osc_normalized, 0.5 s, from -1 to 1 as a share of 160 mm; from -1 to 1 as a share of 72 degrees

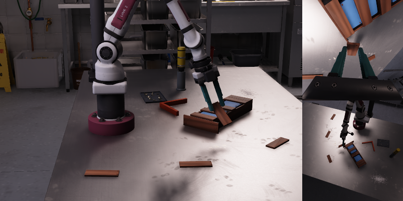R 372 -85 105, 33 -6 -94, 92 25 31, 32. Camera 49 -1636 621, 6 95 -30, 100 -6 -1

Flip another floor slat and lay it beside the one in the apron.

[-0.037, 0.121, -0.005, -0.107, 0.000, 0.088, 0.26]
